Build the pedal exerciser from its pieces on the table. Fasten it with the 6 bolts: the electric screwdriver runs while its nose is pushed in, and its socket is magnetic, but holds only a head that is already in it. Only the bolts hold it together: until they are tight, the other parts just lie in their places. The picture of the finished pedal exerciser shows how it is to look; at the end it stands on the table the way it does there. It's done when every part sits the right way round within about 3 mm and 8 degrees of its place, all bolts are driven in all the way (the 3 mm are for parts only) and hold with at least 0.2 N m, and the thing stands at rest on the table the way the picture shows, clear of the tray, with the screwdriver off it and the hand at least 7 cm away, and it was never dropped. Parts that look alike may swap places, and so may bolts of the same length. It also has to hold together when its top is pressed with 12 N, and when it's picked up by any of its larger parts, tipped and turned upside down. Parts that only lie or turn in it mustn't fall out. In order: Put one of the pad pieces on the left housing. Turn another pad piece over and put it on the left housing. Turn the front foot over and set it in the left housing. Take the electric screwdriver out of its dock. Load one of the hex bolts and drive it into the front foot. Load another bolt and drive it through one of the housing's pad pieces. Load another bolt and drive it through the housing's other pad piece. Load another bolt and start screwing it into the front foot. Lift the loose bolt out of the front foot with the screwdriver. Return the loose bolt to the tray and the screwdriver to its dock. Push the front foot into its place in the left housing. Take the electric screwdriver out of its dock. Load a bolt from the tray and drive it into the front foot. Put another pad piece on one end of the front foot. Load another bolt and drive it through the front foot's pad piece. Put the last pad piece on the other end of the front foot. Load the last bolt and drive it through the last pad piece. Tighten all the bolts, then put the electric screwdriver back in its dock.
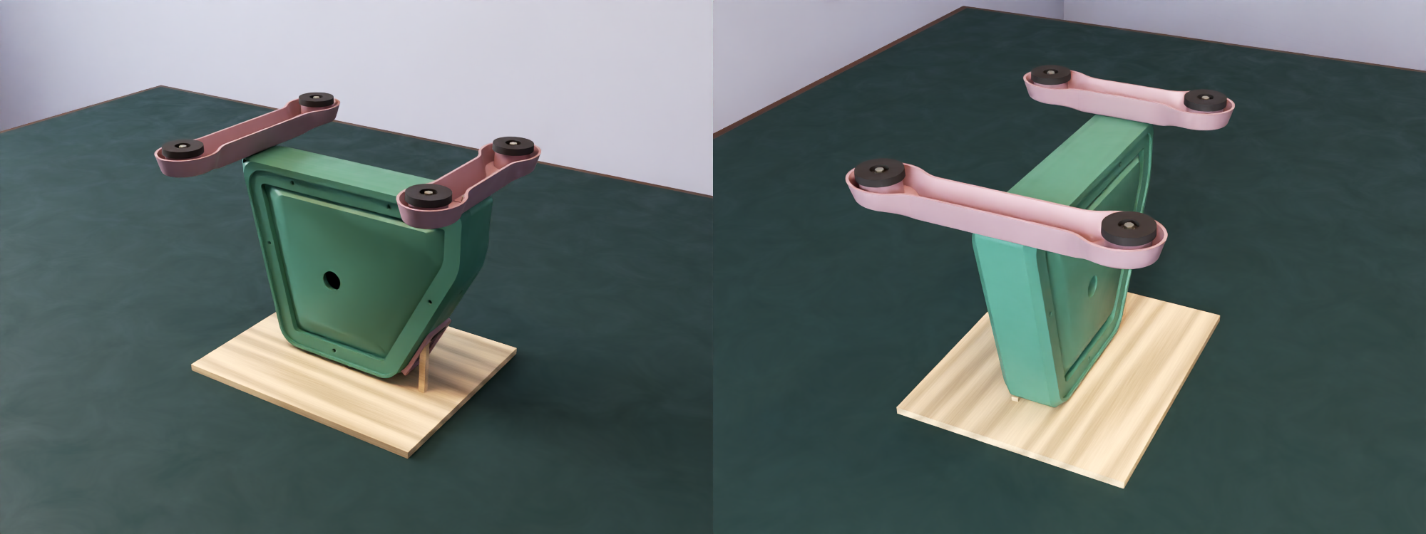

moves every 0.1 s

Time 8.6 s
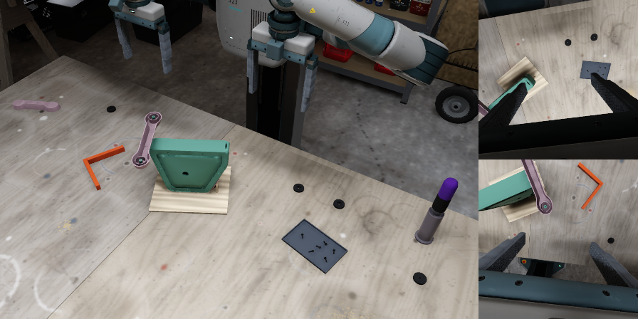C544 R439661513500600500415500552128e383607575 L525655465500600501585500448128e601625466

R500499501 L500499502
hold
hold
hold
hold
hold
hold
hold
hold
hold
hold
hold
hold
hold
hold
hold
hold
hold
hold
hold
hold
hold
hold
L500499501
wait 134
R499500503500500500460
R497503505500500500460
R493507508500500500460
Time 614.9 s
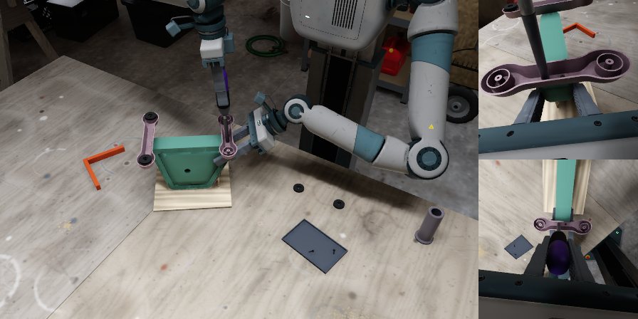C544 R492662475513599496502504600033e429610541 L485712476418557494492500600047e618690452

hold
hold
R500499500
R500497500
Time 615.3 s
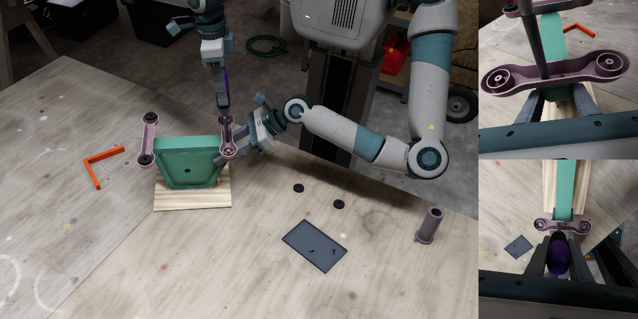C544 R493662475513599496502504600033e429610541 L485712476418557494492500600047e618690452

R500496500
R500495500
R500493500
hold
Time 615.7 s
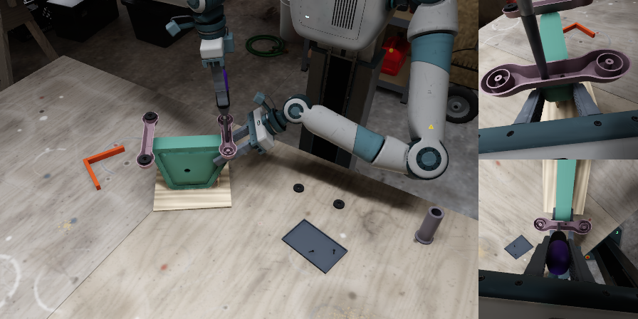C544 R492662475513599496502504600032e429610541 L485712476419558494493500600047e618689451

hold
hold
R501496500
R501495501
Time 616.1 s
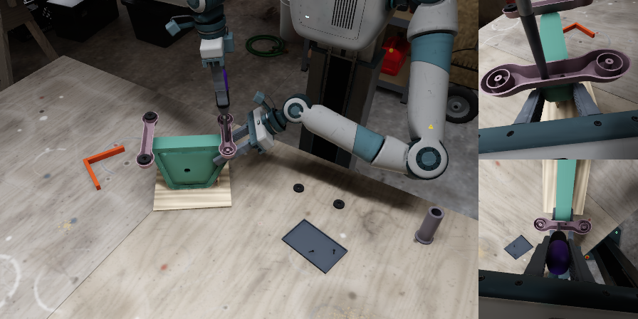C544 R492662475512599497502503600033e430610541 L485712476419558494493500600047e618689451

hold
hold
hold
hold
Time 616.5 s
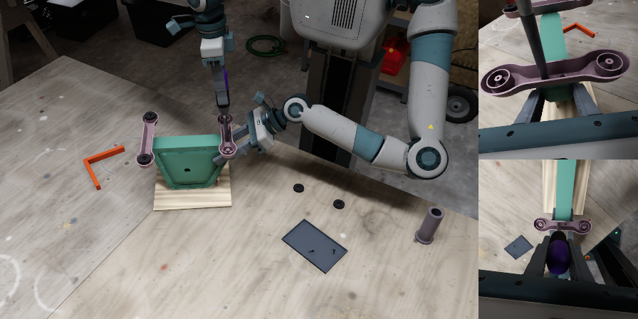C544 R492662475512599496502503600033e430609541 L485712476419558494493500600047e618689451

hold
hold
R500497500499498501500 L501501501
R500500500499494501500
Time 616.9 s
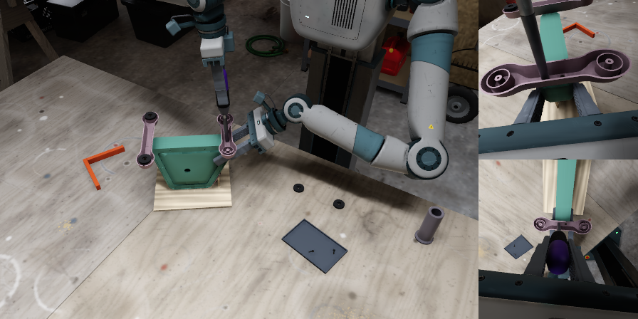C544 R492662475512599496501504600033e429610541 L485712476419558494493500600047e618689451

R500502500499489501500
R501502501498484501500
R501502501497480502500
R500501501497477502500
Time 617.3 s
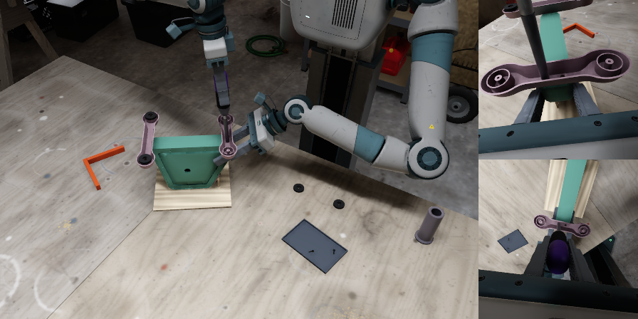C544 R492662475512599497484505599033e430611540 L485712476418557494493500600047e619689452

R500501501498475502500
R500500500498475502500
R500501500498474502500
R500501500497474502500
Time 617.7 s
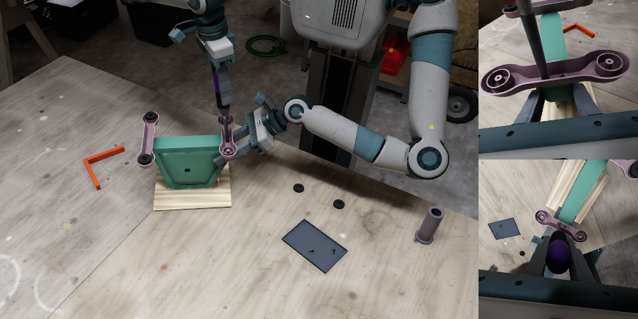C544 R492662475512599499458506590032e430611539 L485712476418557494493500600047e618689452

R500501501497474502500
R500501501497475502500
R500501500498475502500e502500496
R500501500498474502500 Le499499499
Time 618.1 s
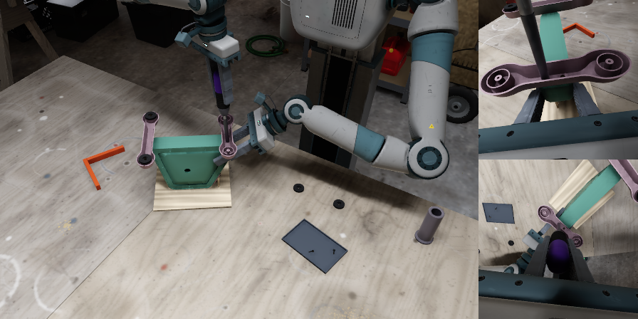C544 R492662475511599500435507575033e431612538 L485712476418557494493500600047e619689452

R500501500498474502500
R500501501497474502500
R500501501497475502500
R500501500497475502500
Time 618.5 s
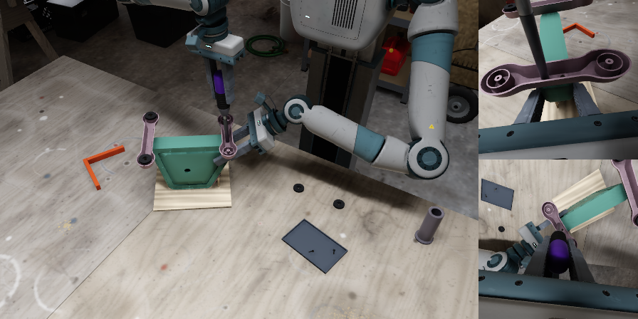C544 R492662475510600502416507554033e431613537 L485712476418557494493500600047e618689451

R500501500498481501500
R500501500498488501500
hold
hold
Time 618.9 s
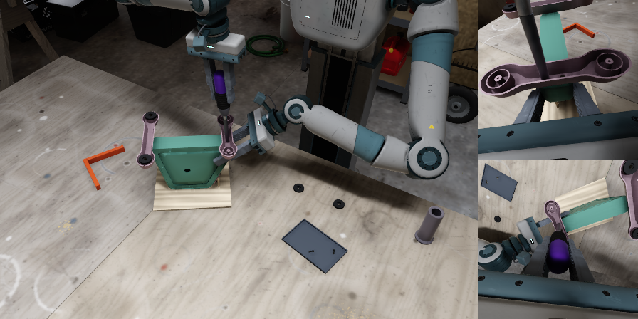C544 R492662475509600502410507542033e432613536 L485712476418557494493500600047e618689451

hold
hold
hold
hold
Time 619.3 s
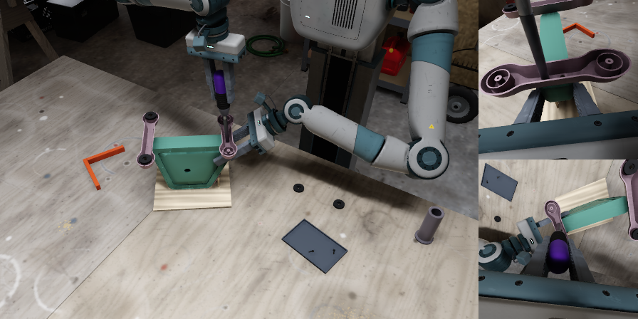C544 R492662475509600502409508542033e432613537 L485712476418557494493500600047e618689451

hold
hold
hold
hold
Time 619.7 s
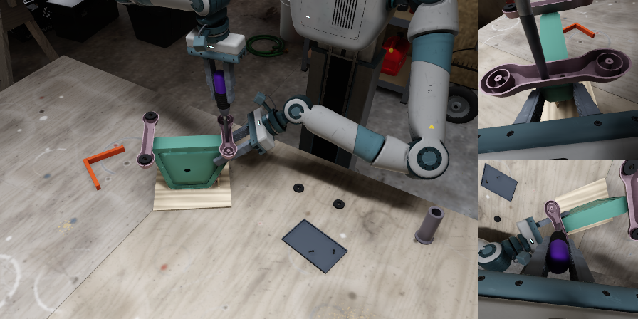C544 R492662475509600502409507542033e432613536 L485712476418557494493500600047e618689451

hold
hold
hold
hold
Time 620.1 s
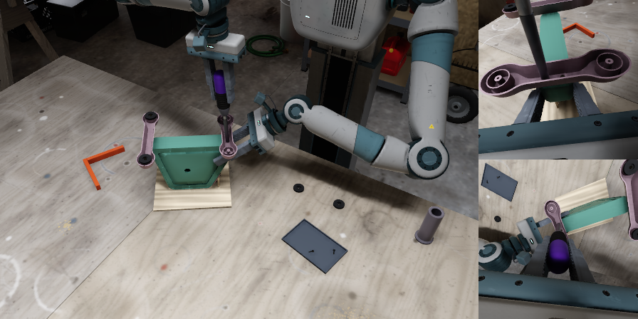C544 R492662475509600502409508542033e432613537 L485712476418557494493500600047e618689451

hold
hold
hold
hold
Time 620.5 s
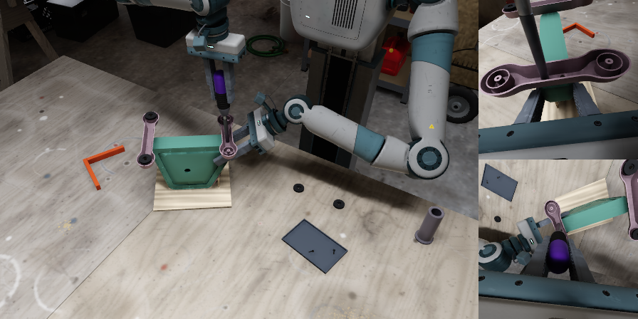C544 R492662475509600502409508542033e432613537 L485712476418557494493500600047e618689451

hold
L501498501
hold
hold
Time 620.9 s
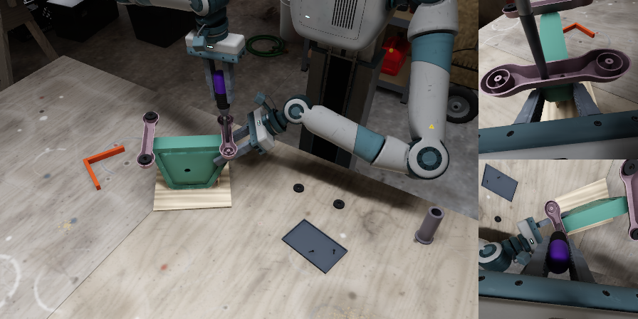C544 R492662475509600502409508542033e432613537 L485712476418557494493500600047e618689451

hold
hold
hold
hold
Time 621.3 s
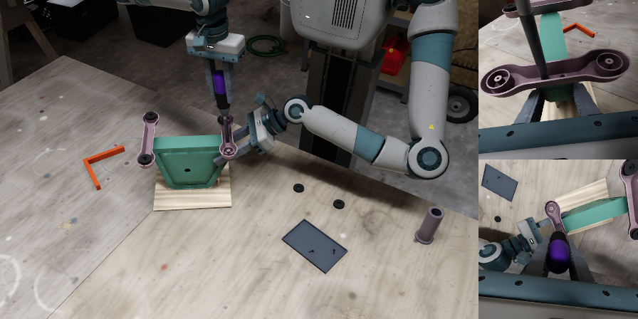C544 R492662475509600502409508542033e432613537 L485712476418557494493500600047e618689451

hold
hold
hold
hold
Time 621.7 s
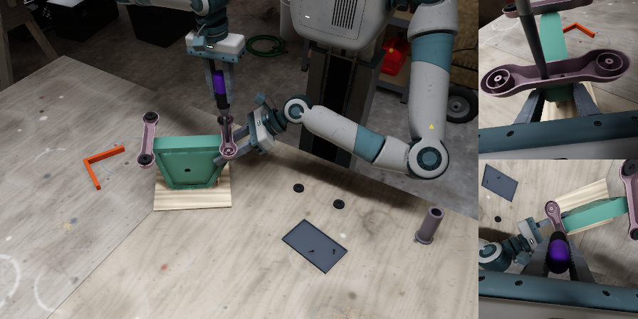C544 R492662475509600502409508542033e432613537 L485712476418557494493500600047e618689451

hold
hold
hold
hold
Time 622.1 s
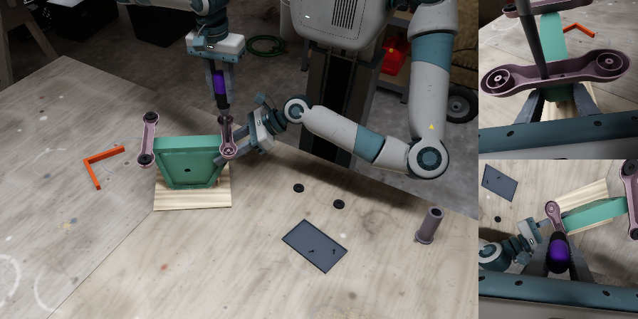C544 R492662475509600502409507542033e432613537 L485712476418557494493500600047e618689451

hold
hold
R501502501
R501501501
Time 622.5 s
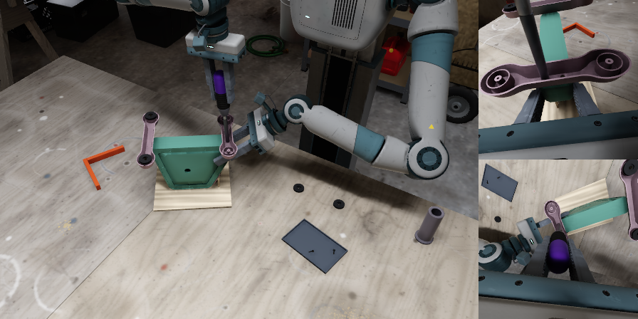C544 R492662475509600501409508542033e432613537 L485712476418557494493500600047e618689451

hold
hold
hold
hold
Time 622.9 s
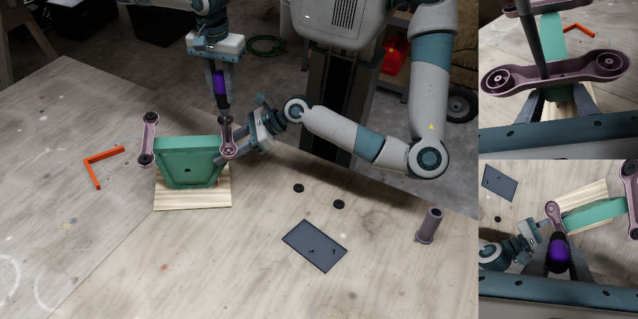C544 R492662475509600501409508542033e432613537 L485712476418557494492500600047e618689451

hold
hold
hold
hold
